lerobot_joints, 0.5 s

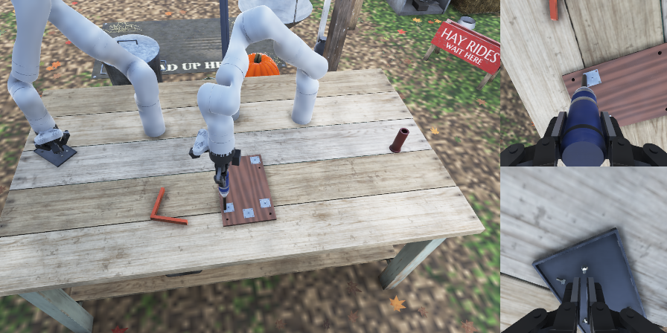R joints -63 34 6 120 10 26 84, 167 -696 804, -13 -7 -99, 43 -90 1, 6. L joints 58 49 41 56 -29 84 -98, 521 -71 982, 1 1 -100, -96 29 -1, 34. Camera 1171 -114 1844, -61 12 -78, 15 99 3
{"right_j1.pos": -62.7, "right_j2.pos": 34.4, "right_j3.pos": 6.3, "right_j4.pos": 119.9, "right_j5.pos": 10.5, "right_j6.pos": 25.6, "right_j7.pos": 83.7, "right_grip.pos": 7, "left_j1.pos": 57.9, "left_j2.pos": 48.5, "left_j3.pos": 41.4, "left_j4.pos": 55.6, "left_j5.pos": -29.4, "left_j6.pos": 84.3, "left_j7.pos": -97.8, "left_grip.pos": 40}

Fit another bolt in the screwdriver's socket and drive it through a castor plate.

{"right_j1.pos": -62.7, "right_j2.pos": 35.0, "right_j3.pos": 6.3, "right_j4.pos": 119.9, "right_j5.pos": 10.5, "right_j6.pos": 25.0, "right_j7.pos": 83.7, "right_grip.pos": 9, "left_j1.pos": 58.0, "left_j2.pos": 48.5, "left_j3.pos": 41.3, "left_j4.pos": 55.9, "left_j5.pos": -29.4, "left_j6.pos": 84.0, "left_j7.pos": -97.8, "left_grip.pos": 1}
